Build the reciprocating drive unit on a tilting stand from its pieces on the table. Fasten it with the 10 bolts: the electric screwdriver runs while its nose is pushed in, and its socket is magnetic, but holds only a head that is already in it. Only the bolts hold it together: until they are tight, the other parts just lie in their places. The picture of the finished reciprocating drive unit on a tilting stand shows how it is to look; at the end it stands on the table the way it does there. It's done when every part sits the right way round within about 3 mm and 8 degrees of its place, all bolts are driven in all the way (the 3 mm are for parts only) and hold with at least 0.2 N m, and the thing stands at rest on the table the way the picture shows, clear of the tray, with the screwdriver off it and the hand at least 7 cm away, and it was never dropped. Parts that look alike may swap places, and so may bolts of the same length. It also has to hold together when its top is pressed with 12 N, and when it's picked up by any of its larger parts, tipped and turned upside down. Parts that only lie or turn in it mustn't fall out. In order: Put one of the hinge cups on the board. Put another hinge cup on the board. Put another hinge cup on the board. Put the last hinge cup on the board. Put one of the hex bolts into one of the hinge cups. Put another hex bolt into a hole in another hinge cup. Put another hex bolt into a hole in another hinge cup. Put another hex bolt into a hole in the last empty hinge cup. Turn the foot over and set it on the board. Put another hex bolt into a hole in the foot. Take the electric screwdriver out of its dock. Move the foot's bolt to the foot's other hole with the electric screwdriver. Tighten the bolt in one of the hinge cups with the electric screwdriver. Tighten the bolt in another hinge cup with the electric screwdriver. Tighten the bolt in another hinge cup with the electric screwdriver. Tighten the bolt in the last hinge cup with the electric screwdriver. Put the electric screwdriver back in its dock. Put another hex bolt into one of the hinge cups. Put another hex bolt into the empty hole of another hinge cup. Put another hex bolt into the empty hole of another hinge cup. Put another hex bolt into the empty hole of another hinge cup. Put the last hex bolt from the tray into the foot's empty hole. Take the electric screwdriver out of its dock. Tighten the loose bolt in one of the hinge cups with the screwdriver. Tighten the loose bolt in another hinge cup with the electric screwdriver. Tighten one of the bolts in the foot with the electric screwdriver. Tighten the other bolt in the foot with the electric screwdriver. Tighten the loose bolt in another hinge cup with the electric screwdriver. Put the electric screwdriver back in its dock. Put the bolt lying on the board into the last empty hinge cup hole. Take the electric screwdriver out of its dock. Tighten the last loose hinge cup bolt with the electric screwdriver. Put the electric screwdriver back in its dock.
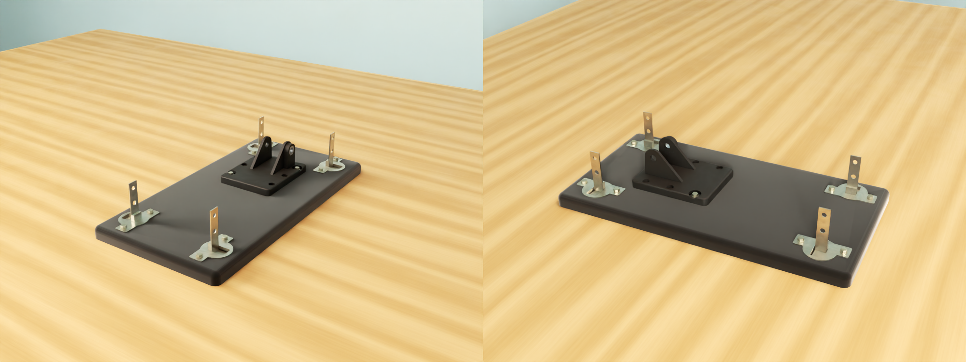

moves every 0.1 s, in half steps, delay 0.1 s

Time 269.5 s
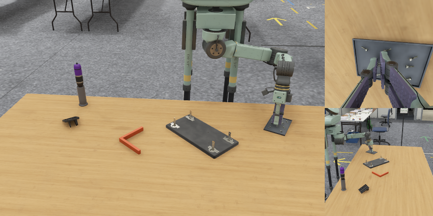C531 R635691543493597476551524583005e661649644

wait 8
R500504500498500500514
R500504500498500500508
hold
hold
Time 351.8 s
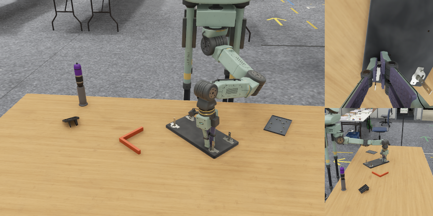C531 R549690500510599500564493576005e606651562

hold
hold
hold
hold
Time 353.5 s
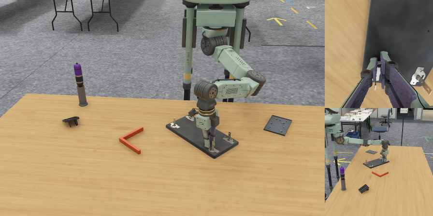C531 R549690500510599500564493576005e606651562

hold
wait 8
Re502490499
hold
Re508480500
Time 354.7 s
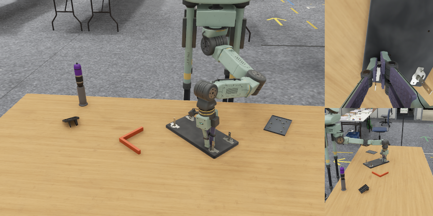C531 R549691500510599500564493576005e606650562

R502500500
R504498501e510478500
R504498501
R504494501e509478498
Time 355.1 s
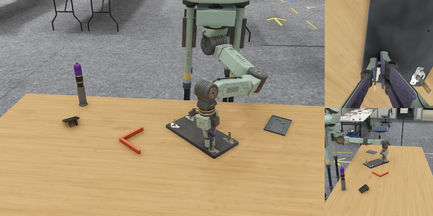C531 R550690501510599500564493576005e608646562

R501494502
Re506478499
R500496500
R502496500e504476499
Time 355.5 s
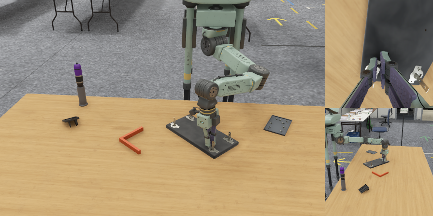C531 R550689501510599500564493576005e609642562

Re506478499
R502496500
R501496502e506480501
R501494502
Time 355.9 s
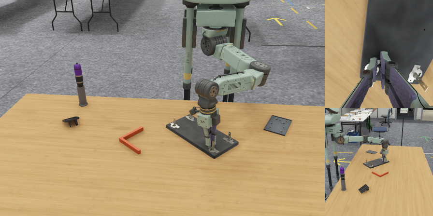C531 R550688501510599500564493576005e610638562

R501494502e504474499
R500496502
R500492498
R498488500
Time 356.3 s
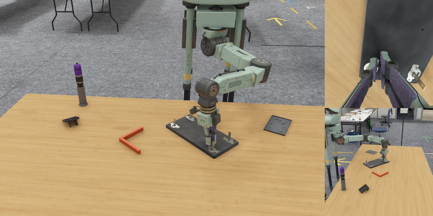C531 R550687501510599500564494576005e611635562

R498492500
hold
hold
hold
hold
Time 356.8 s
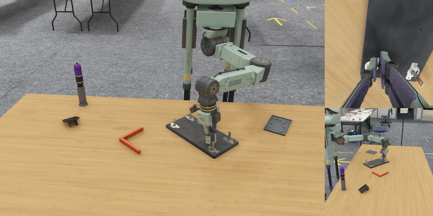C531 R550686501510599500564493576005e610634562

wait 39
R500498500
R502488500
R502476500
R502460500e500472500
R507450504e505454503
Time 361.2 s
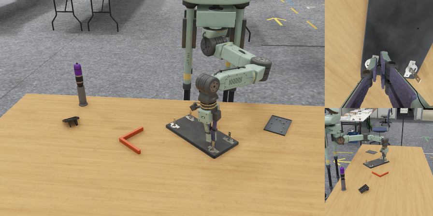C531 R550682501510599500564494576005e611632562

R526450513e523446514
R550462525e545458527
R574464533e566450543
R589472540
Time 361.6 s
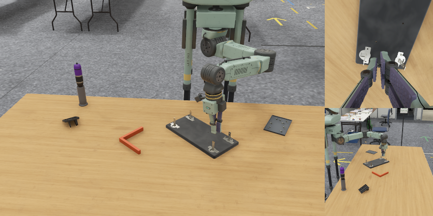C531 R562672506510599499564494576005e619622567

R598482547e580478561
R599492549
R603494552
R603496552e571500573
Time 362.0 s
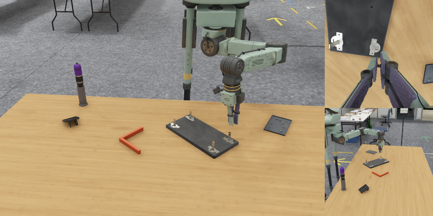C531 R579671515510600499564494576005e636620580

R603500550
R603500550
R599500551e554504581
R597500551
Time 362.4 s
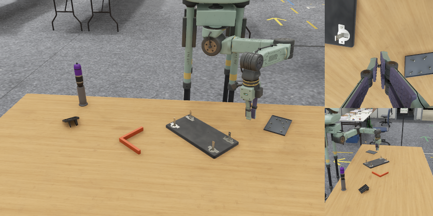C531 R600670525510600499564494576005e649621596

R594506552
R591518549
R587532546e530516578
R586544542
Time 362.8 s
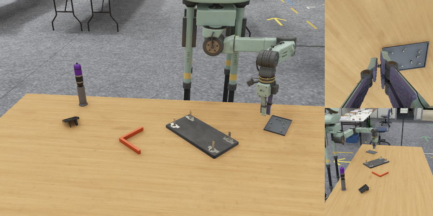C531 R621675536510599500564494576005e657623613

R584554537
R572556532
R550554525
R527546515e504516524
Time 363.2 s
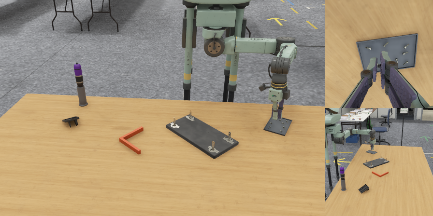C531 R633685541510600500564494576005e661630625

R511536507
R503528503
R500520500
R500514500
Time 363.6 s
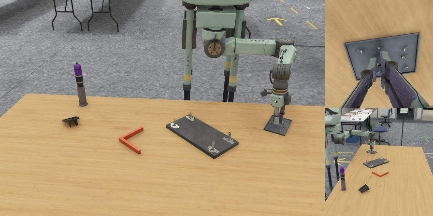C531 R635691542510599500564493576005e661632627

R498508500
hold
hold
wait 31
R500500500500500500514
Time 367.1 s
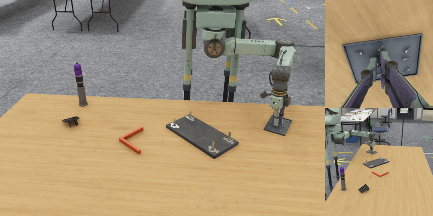C531 R635692542510599500564494576005e661633627

R500500500500500500508
hold
hold
R500498500
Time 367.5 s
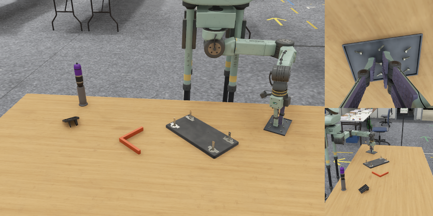C531 R635692542510599500564494576014e661633627

R500492500
R500482500
R502466500500498500500
R506450501500496502540
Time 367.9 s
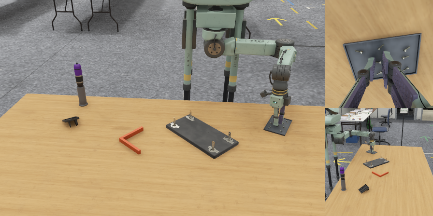C531 R635689542510599500564494577014e661631627

R512434503500488508540
R517428504499482512540e501472513
R519434505499480514540
R516446504499484512535
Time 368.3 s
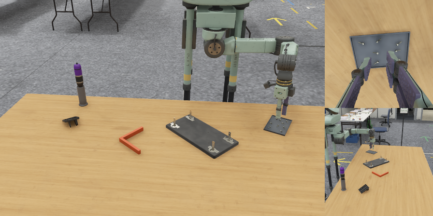C531 R637676543504600500557498582039e661626629

R507470504500490508500
hold
R500498500
R500500500
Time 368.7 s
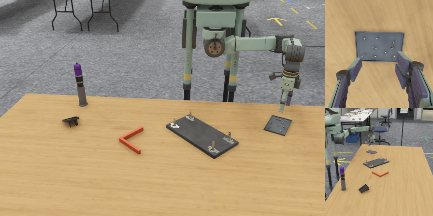C531 R639671544499600500552501585069e661626630

hold
hold
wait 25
R500500500502500500460
R500502500502492500460
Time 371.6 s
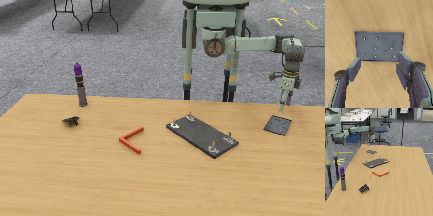C531 R639671544500600500552500585069e661626630

R499506498500482500460
R497514497500466500460e500498500
R495520497500450500460
R493524494500438500500
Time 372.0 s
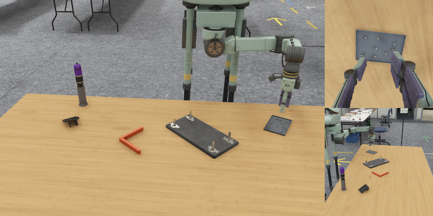C531 R639672543499600500537500593039e661626629

R493524494500434500500
R493522494500432500500e499502496
R493522496500434500500
R493524496500434500500
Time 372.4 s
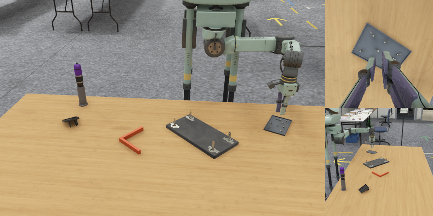C531 R637677542499600500491500600012e661627628

R493524494500432500500e499506496
R493528494500440500500
R495530497500450500500
R496530499500466500500
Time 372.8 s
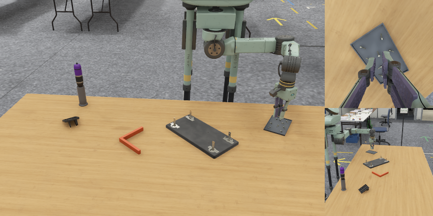C531 R635683541499600500445499584012e661629627

R500532500500484500500
R502526499
R502516499
hold
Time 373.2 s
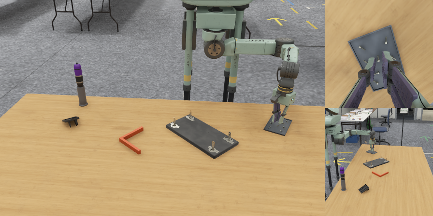C531 R636688541499600500439499580012e661632627

hold
R500500500
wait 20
R500502500
R500508500500498500500
R500516500
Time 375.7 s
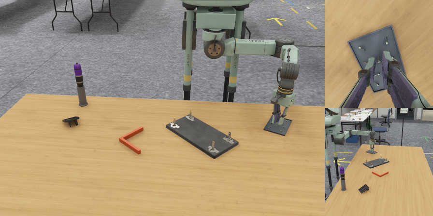C531 R636689541499600500439499579012e661632627

R500520502500498500500
R500520502498498500500
R498514500
R500508500
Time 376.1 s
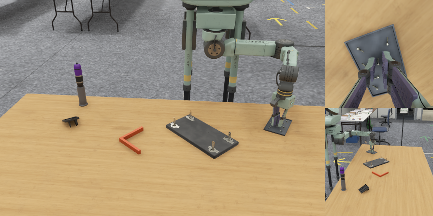C531 R636693541499600500438500579012e661634628

R500504500
hold
hold
R500500500500500500494
R500500500500500500494
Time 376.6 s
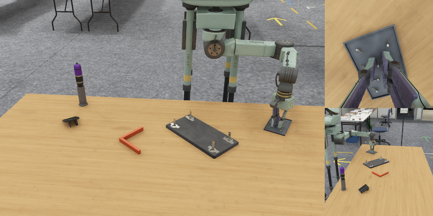C531 R635694541500600499438500579012e661635628

R500500500500500500494
hold
hold
hold
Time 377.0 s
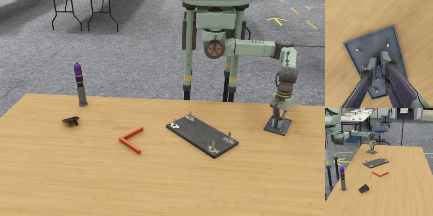C531 R635694541500600499438500579006e661635628

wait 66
R500496500
R500490500
R498474500
R496460501500504500500
R484454500500518500500
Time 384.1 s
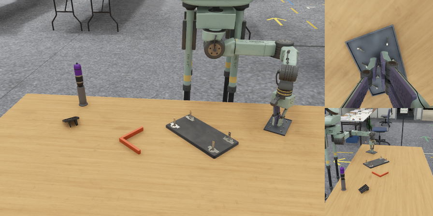C531 R635689541500600499439500579006e661633628

R471458499502532500500e497474487
R457466498502550500500
R449474498500562500500
R443480498500566500500e496492476
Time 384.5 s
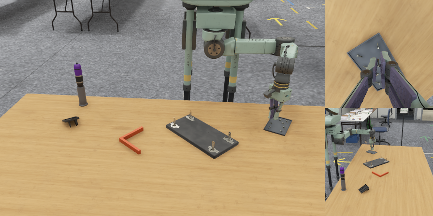C531 R626681541500600500472500596006e660629625

R441480498500568500500
R437480495500570500500
R439484495500568500500
R437482495500568500500e490492467
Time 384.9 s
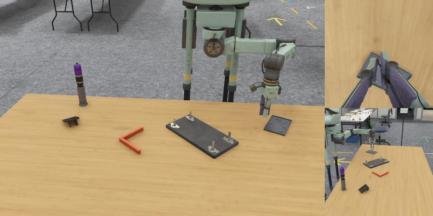C531 R615678540500600500515500599006e659628619

R437484497500568500500
R439482495500568500500
R437480495502568500500
R439484495502568500500e483494459
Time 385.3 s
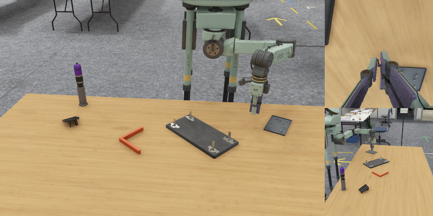C531 R601673540500600500565500576006e656627611

R439486495500568500500
R441490498500566502500
R441494498500566502500e481502460
R439500497500568500500
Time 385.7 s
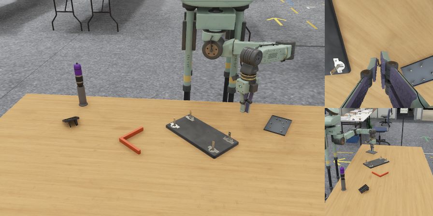C531 R590672539500600500590500544006e652627603

R437500495500570500500e477482459
R437500495500568500500e475468461
R437500495500568500500
R434502492500568502500e468496453
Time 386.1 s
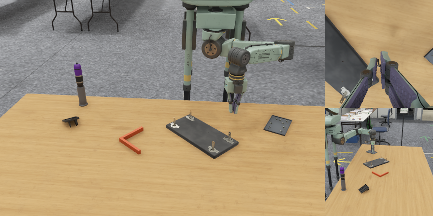C531 R575672538500600500599500489006e647623594

R436500491500566502500
R435498494500568500500
R436498499500568500500
R434500500500568500500e462504456
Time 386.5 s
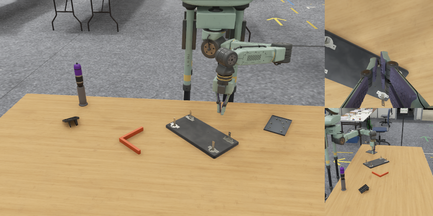C531 R562672537500600500583500445006e640624584

R434500500500568500500
R435500498500568500500
R435500496500570502500e457506458
R437500497500570502500
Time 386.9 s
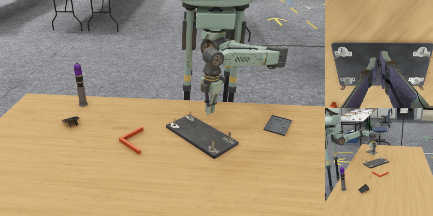C531 R549672537500600500547500412006e631625575

R437498497500570500500
R437498495498568500500
R435500494498568500500e449500465
R437502495500568502500
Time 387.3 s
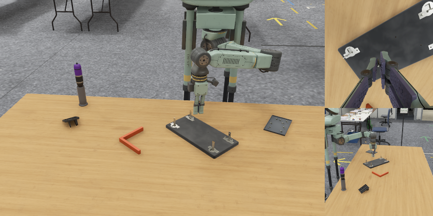C531 R537671536500600500507500400006e621626568

R435502494500568500500
R436502492500568500500e444502468
R435504494500568500500
R439504497500568502500
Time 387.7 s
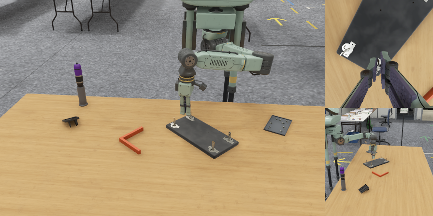C531 R524672535500600500459500409006e609626561

R440504502500568502500
R442504500498568501500e449500481
R443506498498568500500
R443510498500570500500
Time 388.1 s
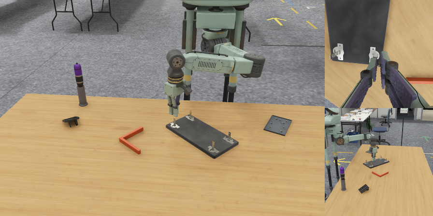C531 R512673535500600500421500438006e598628557

R443514498500568502500
R440518500500568502500e446506487
R438518499500568500500
R437516497498568500500
